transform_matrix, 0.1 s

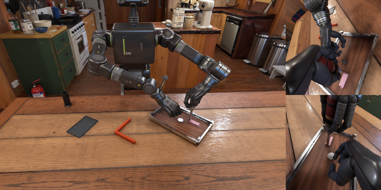R 462 219 59, -29 31 -91, 73 69 0, 4, tips 18 33 106, 18 61 108, 7 43 74, -10 41 66, -21 39 60. L 488 304 130, -4 4 -100, -14 99 4, 25, tips 16 -25 124, 24 -64 125, 6 -66 124, -11 -44 56, -22 -42 51. Base. Camera 1194 1 658, -84 5 -54, 5 100 0
right matrix: -0.623 0.727 -0.288 0.462 0.659 0.687 0.306 0.219 0.421 0.001 -0.907 0.059; gripper: 0.004; thumb: 0.018 0.033 0.106; index: 0.018 0.061 0.108; middle: 0.007 0.043 0.074; ring: -0.010 0.041 0.066; little: -0.021 0.039 0.060
left matrix: -0.989 -0.145 -0.035 0.488 -0.146 0.989 0.039 0.304 0.029 0.044 -0.999 0.130; gripper: 0.025; thumb: 0.016 -0.025 0.124; index: 0.024 -0.064 0.125; middle: 0.006 -0.066 0.124; ring: -0.011 -0.044 0.056; little: -0.022 -0.042 0.051
base: 0.000 0.000 0.000

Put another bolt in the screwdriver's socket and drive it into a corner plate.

right matrix: -0.623 0.727 -0.289 0.463 0.659 0.687 0.306 0.219 0.421 0.000 -0.907 0.059
left matrix: -0.989 -0.144 -0.036 0.488 -0.145 0.989 0.038 0.305 0.030 0.043 -0.999 0.126; gripper: 0.010; thumb: 0.011 -0.054 0.113; index: 0.022 -0.056 0.123; middle: 0.006 -0.053 0.119; ring: -0.010 -0.044 0.056; little: -0.021 -0.042 0.051
